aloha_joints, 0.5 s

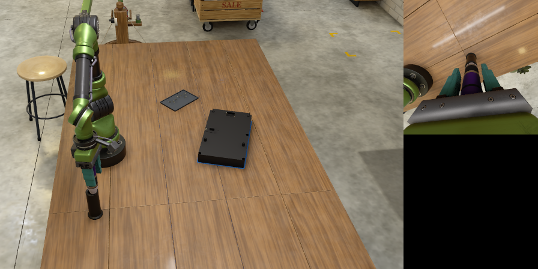R joints 54 1 -39 120 -15 69 81, -6 -314 933, 5 -2 -100, -26 -97 0, 49. Camera 143 -1389 1902, 13 78 -61, 99 -14 3
[0.947, 0.012, -0.680, 2.098, -0.262, 1.202, 1.411, 0.52]

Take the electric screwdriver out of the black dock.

[0.945, 0.005, -0.679, 2.090, -0.269, 1.210, 1.415, 0.43]
